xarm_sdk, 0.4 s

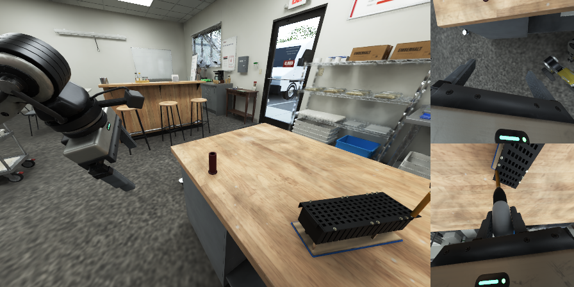R 538 -460 275, 32 -19 -93, 51 86 0, 35. L 346 281 289, 42 0 -91, -78 -51 -36, 108. Base. Camera 128 23 477, 87 22 -45, 24 -97 0
right.set_servo_cartesian([538.2, -459.8, 275.3, -179.9, 21.8, 149.3])
right.set_gripper_position(267)
left.set_servo_cartesian([346.2, 280.6, 289.5, -158.3, -12.6, -61.5])
left.set_gripper_position(835)
base.move(0.0, 0.0, 0.0)

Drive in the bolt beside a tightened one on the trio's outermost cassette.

right.set_servo_cartesian([531.9, -455.4, 270.0, -179.9, 24.5, 149.3])
right.set_gripper_position(190)
left.set_servo_cartesian([346.6, 280.0, 289.4, -158.3, -12.6, -61.5])
